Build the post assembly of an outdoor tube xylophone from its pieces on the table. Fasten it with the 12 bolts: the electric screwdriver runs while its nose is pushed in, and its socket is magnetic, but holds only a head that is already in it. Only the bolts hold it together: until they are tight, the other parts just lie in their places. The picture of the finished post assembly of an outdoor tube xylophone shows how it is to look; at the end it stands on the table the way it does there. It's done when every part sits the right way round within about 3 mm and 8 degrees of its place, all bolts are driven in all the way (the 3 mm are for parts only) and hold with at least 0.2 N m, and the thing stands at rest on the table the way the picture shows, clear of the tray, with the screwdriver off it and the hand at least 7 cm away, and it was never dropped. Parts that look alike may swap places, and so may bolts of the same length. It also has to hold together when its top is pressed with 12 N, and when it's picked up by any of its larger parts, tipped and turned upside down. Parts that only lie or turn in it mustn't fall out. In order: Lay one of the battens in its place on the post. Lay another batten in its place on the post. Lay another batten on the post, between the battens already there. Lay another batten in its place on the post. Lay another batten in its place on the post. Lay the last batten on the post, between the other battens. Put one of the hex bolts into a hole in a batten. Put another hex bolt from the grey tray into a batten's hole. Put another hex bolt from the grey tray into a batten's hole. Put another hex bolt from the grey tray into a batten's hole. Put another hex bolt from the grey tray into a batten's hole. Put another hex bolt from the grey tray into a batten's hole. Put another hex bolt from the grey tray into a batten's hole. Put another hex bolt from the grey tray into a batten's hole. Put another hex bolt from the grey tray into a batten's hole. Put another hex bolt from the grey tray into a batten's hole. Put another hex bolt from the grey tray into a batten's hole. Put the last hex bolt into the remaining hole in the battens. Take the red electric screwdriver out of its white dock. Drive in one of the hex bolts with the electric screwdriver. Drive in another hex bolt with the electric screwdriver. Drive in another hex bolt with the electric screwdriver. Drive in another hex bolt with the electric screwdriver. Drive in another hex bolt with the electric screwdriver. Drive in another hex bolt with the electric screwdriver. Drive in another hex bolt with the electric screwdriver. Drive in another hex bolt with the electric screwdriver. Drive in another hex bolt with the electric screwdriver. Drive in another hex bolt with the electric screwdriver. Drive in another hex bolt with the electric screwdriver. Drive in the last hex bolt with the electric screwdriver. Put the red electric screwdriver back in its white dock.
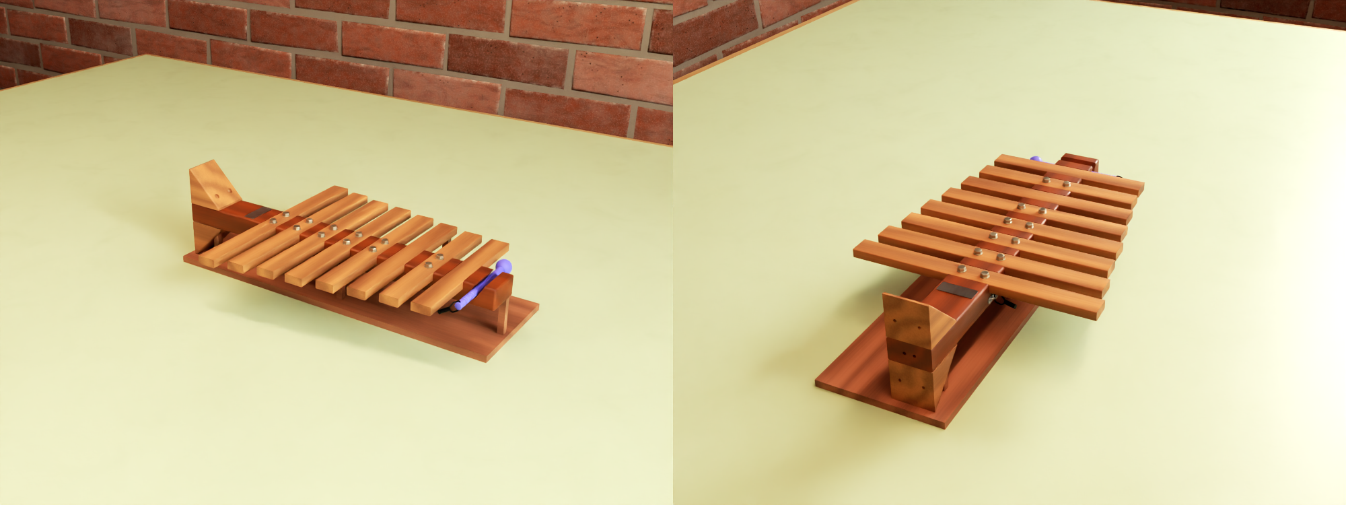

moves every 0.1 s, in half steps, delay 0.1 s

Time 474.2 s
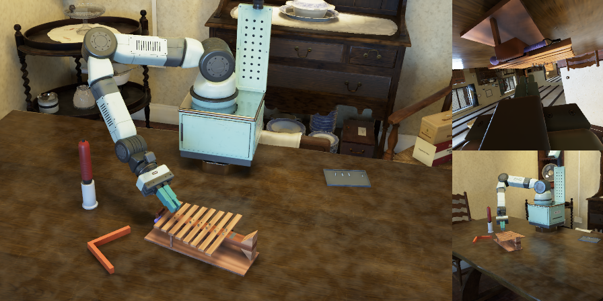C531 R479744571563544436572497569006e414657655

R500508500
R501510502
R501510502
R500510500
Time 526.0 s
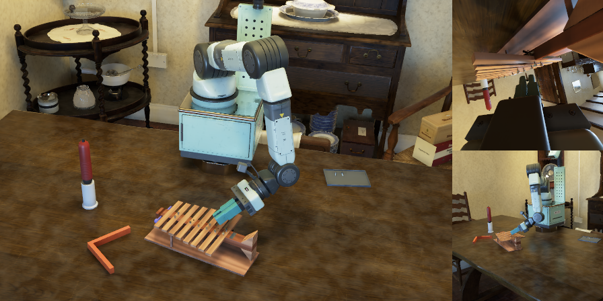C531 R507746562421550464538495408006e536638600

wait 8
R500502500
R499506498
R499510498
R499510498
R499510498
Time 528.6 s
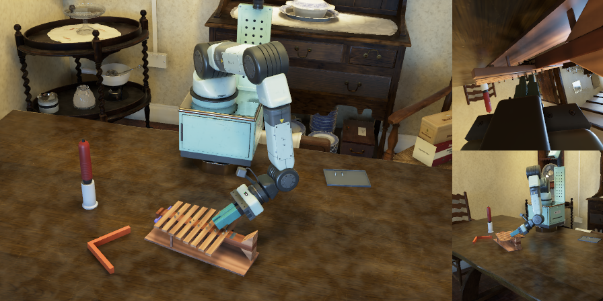C531 R507749562421550465538495408006e536642599

R499502498500492500500
R501502497500488500500
R501502497500490500500
R501502497500494500500
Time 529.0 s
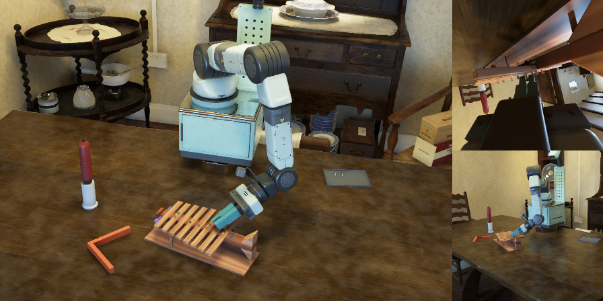C531 R507749562423550461542495410006e537641599

hold
R502502499499504498500
R503502501499510498500
R501502502500514500500
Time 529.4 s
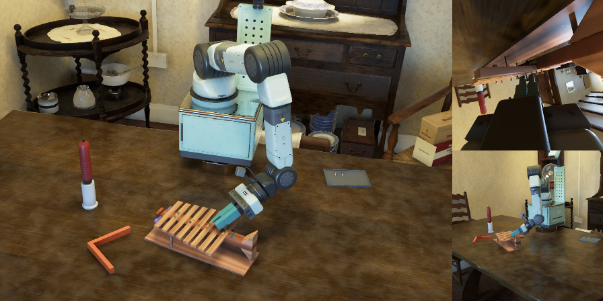C531 R507749562423550460543495410006e537641599

R499500503500514500500
R499500503499514498500
R498500501499512498500
R498502501
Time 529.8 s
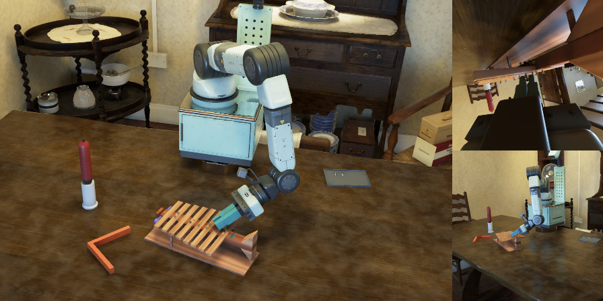C531 R507750562420550468534494406006e536643598

R498502501501500502500
R499502498501494502500
R499502496500490500500
R499502496498488501500
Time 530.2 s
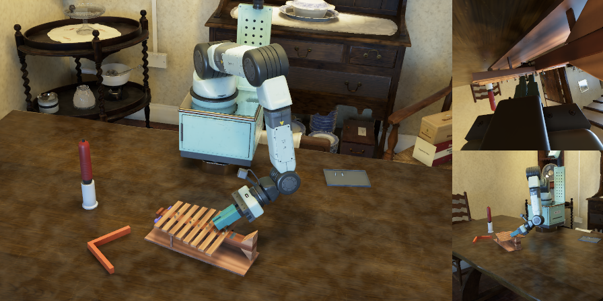C531 R507750562419550469533495406006e536643598

R501502497496488508500
R502502499496494512500
R503500503494504515500
R501500504494508515500
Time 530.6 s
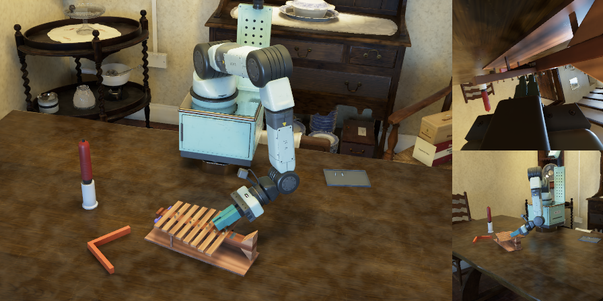C531 R507750561419545462540494409006e539645599

R501498504494504515500
R503498501493498515500
R503498501493496515500
R503500501494498513500
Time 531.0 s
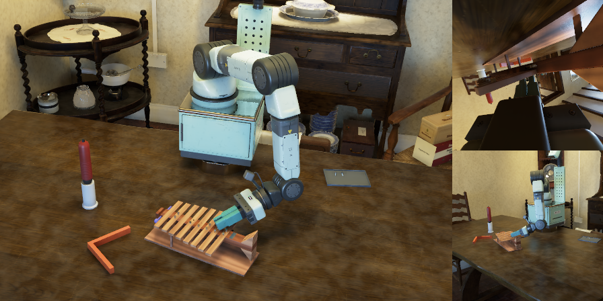C531 R507750562414534462538494408006e544651599

R503502501
R502504499
R500504500
R500504500
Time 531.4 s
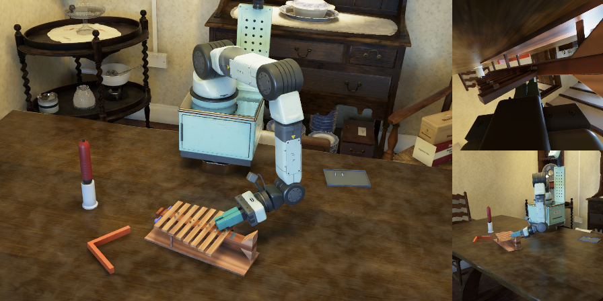C531 R508750562413528460539494408006e547654600

hold
R500504500
hold
hold
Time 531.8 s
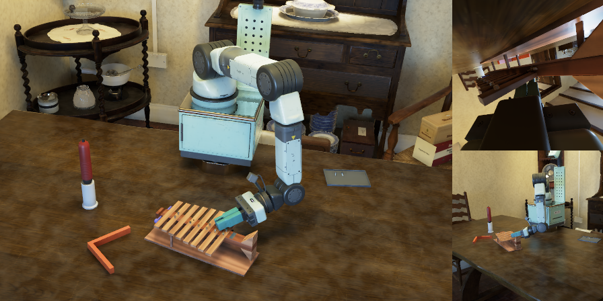C531 R508750562412528460540494408006e547654600

hold
hold
Re568504542
hold
hold
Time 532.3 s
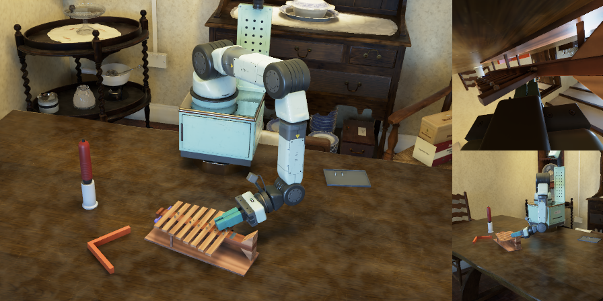C531 R508750562413528460540494408006e552655603

hold
hold
hold
hold
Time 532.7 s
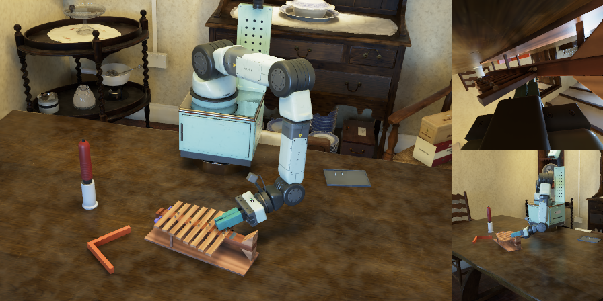C531 R508750562412528460540494408006e555655605

hold
hold
hold
hold
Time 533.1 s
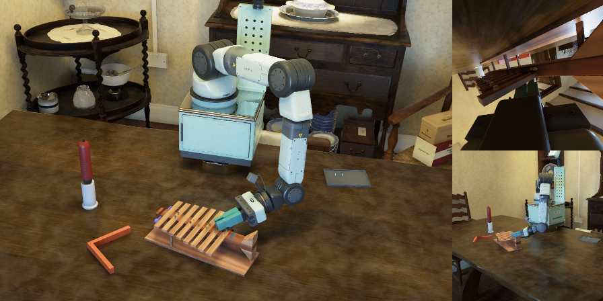C531 R508750562412528460539494408006e555655605

hold
hold
hold
hold
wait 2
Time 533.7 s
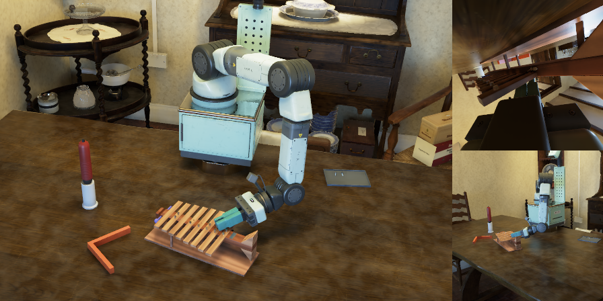C531 R508750562412528460539494408006e555655605

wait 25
R501502502
R503500501
hold
R500500500500500500515
R500500500500500500506
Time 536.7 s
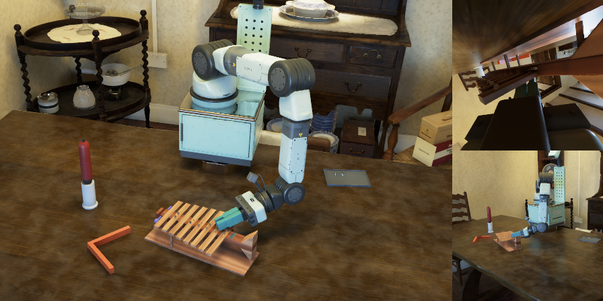C531 R508750562413528461539494408006e555654605

hold
hold
hold
hold
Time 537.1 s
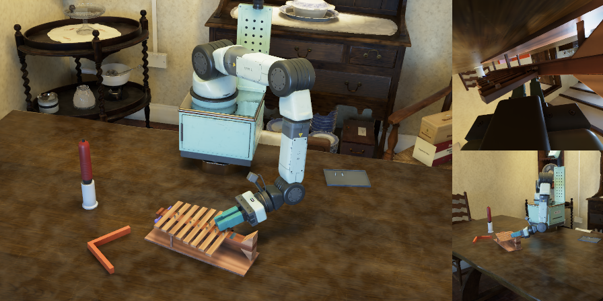C531 R508750562412528461539494408012e555654605

hold
R500496500
R500492500
R503480503501500497505
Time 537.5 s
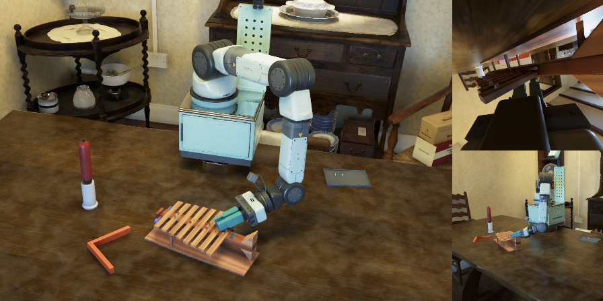C531 R508750562413528461539494408012e555654605

R509470507502500495506
R522466520507500485500
R535466534512502475504
R549472549517504462500
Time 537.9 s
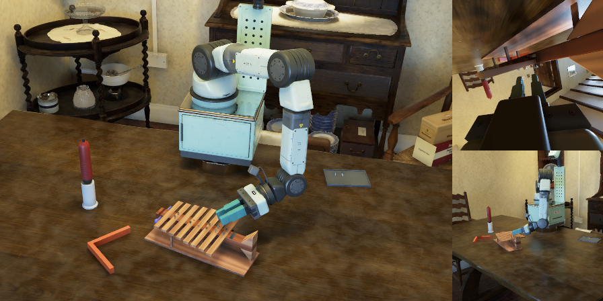C531 R510744564414534461539494408018e554646607

R561478559521506450504
R572486568521512446500
R581490574521516446504
R584494579519520451500
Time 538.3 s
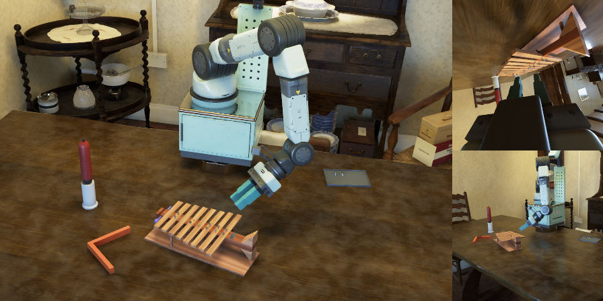C531 R523739576429564471533495406026e545625612

R587494580516524454503
R590496583512528456500
R588502582509530459504
R590506583506534462500
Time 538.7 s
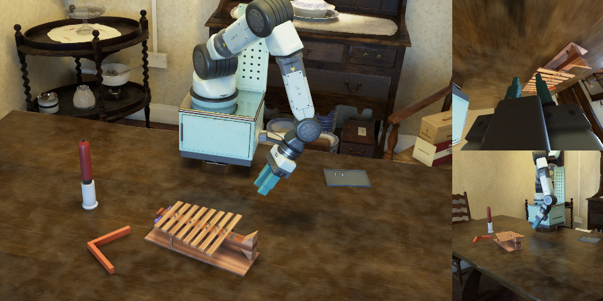C531 R541738593451587489517497402033e537614617

R590506583503538467503
R590508581502540470500
R592514582500542470500
R589516579498544475500
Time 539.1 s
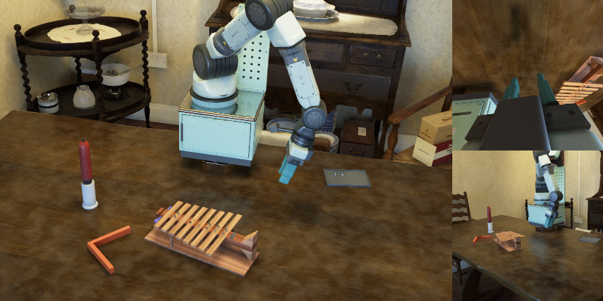C531 R559739610473596501490498401040e538611621

R586514578497546478500
R584514579495550479500
R582516577493554481505
R581518576493556486500
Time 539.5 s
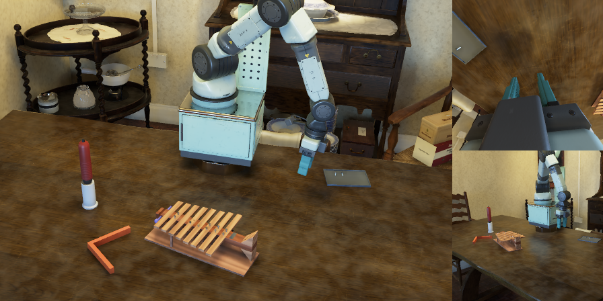C531 R578742627490599504458499409040e547610628

R577522571492558488500
R572524566492560490497
R567526564493562492500
R560528557494562494500
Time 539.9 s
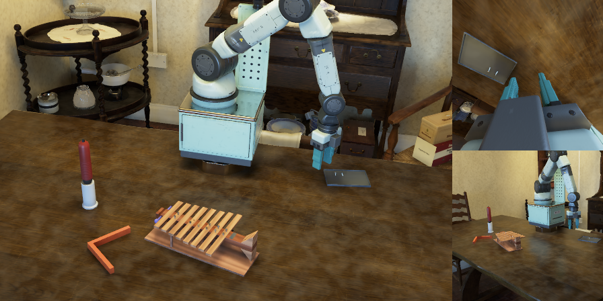C531 R594746642500600500424500435045e562612644

R556530552494560496500
R553530549495558498500
R551532548497556499500
R546536541497544499500
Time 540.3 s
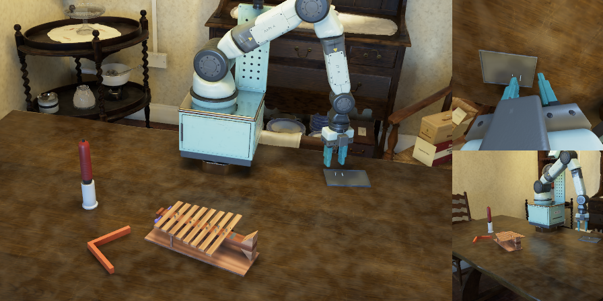C531 R606753653502600496403500474042e574619661

R541542539500530500500
R528536526500516500500
R515526514
R506512506
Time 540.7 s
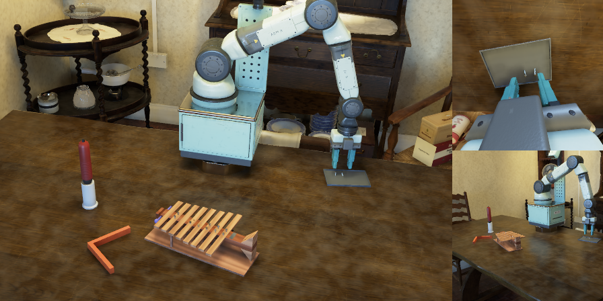C531 R614760661500600495400500498042e581627670

R503504501
hold
hold
hold
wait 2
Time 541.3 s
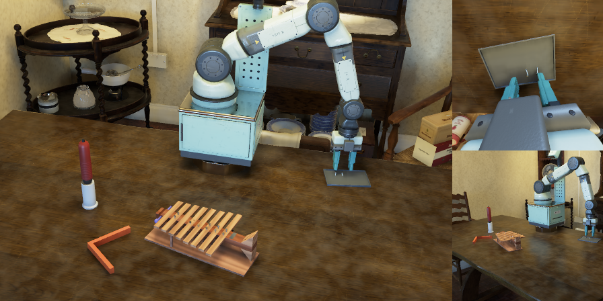C531 R615762662501600495400501498042e582629671

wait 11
R500500500500500500469
R500502500
R500506500
R500510500
R500512500
R500510500
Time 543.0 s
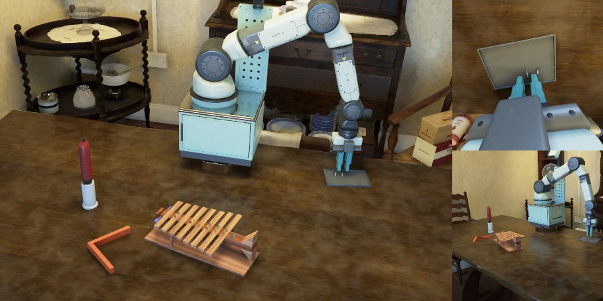C531 R615763662501600495400501498011e583630671

hold
hold
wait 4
R500502500
R500506500
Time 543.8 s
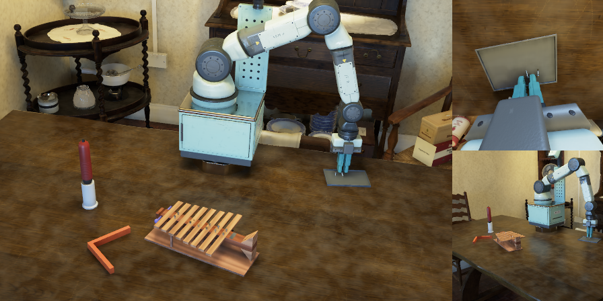C531 R615764662501600495400501498011e583631671

R500508500
R500510500
R500508500
R498506501
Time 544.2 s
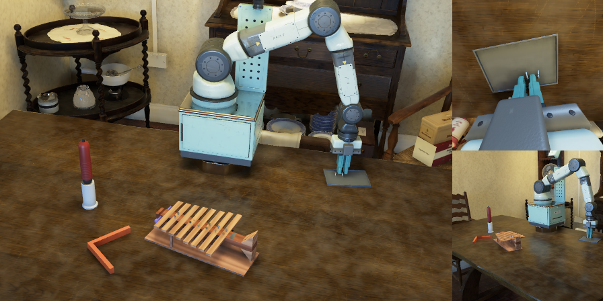C531 R615766662501600495400500498011e584632671

R497504499
R499506498
hold
R500500500
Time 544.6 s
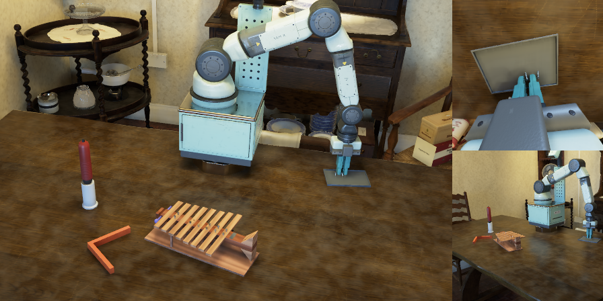C531 R615767662500600495400500498011e584633670

hold
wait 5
R500500500500500500489
hold
hold
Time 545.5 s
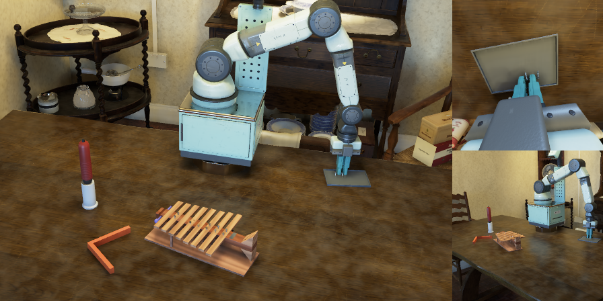C531 R615767662501600495400500498006e584633671

hold
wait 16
R499494498
R497486499500498500500
R489472491502494499500
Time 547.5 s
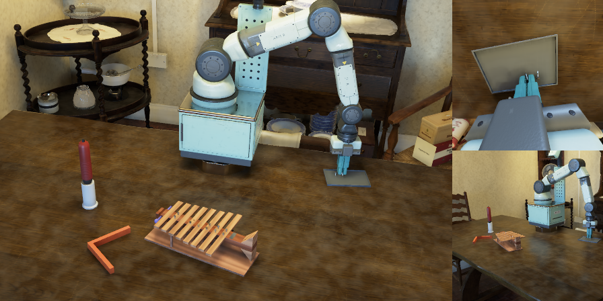C531 R615766662501600495400501498006e584632670

R476456481506488500500
R458448464514478504500
R441446453519466506500
R429450446523460507500
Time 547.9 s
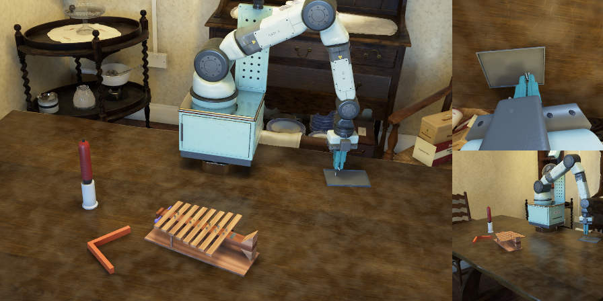C531 R608757656500600501401500486006e578624662

R423454442524456509500
R420462441525456510500
R419468437523458511500
R417472431522460514500
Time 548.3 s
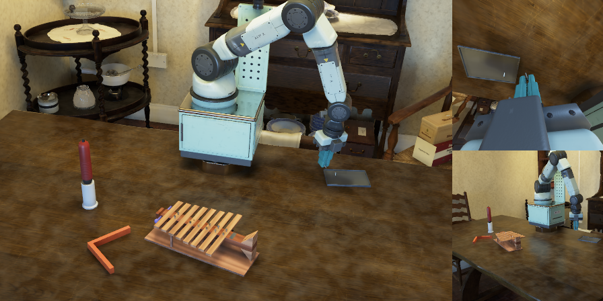C531 R592748644491598516410499456006e563617637

R416476430518460515500
R417478431516462516500
R412480429516462516500
R409484428515462518500
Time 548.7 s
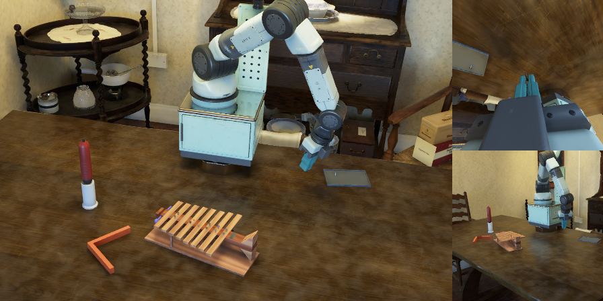C531 R574743629476594524427498432006e549617622

R410486430513462519500
R412484431511462519500
R411484432511462519500
R410486430509462520500
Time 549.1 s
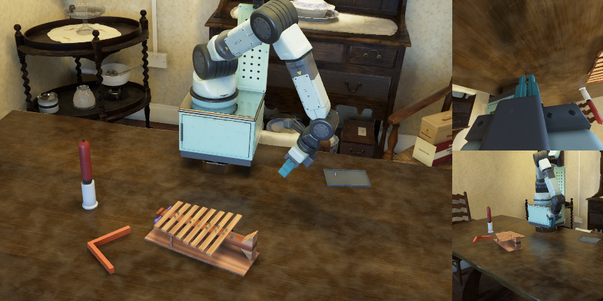C531 R555739614457587524449498414006e541618615

R410490430507464521500
R407494428505462521500
R407496428503460522500
R405498427502458525500
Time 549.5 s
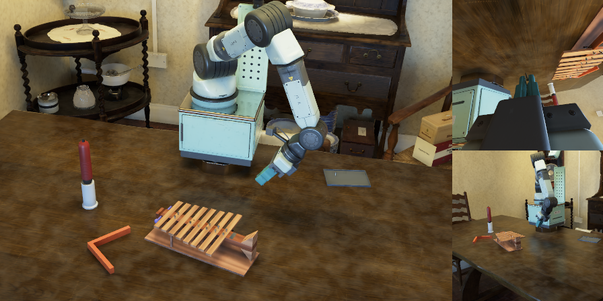C531 R536737600440579514474497404006e537620612

R403502428500458525500e497516486
R406506431498456526500
R407510428495454527500
R414514430494454525500
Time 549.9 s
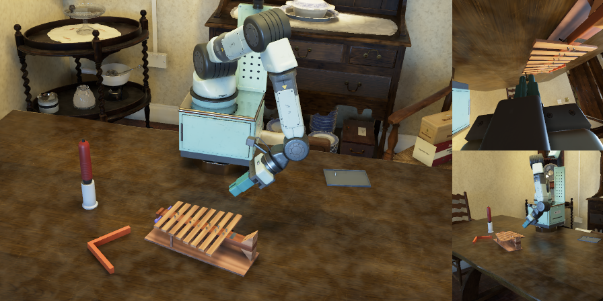C531 R516738585425566494505496400006e536623609

R414520430494454525500
R424524440492462520500
R439528451494474513500
R461526467496486506500
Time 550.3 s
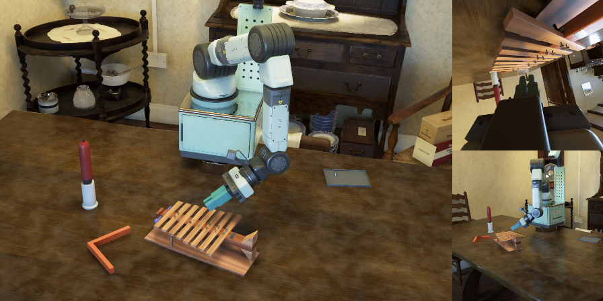C531 R499742571421553469534495406006e539630606

R481522483
R495514493
R499506498500500500500
hold
